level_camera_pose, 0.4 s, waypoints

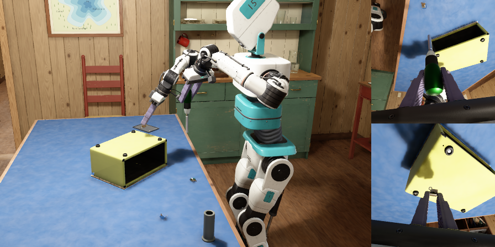R -195 603 1765, -50 86 -1, -16 -11 -98, 18. L 7 439 1607, -34 84 43, -77 1 -63, 38. Base. Camera 829, 0 33 95, 100 -1 0
R451651691450586499484489402018 L502610652466584543423501437038 B500500500

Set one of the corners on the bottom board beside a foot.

R452650687450586497487489401012 L504609649464583542424500435000 B500500529
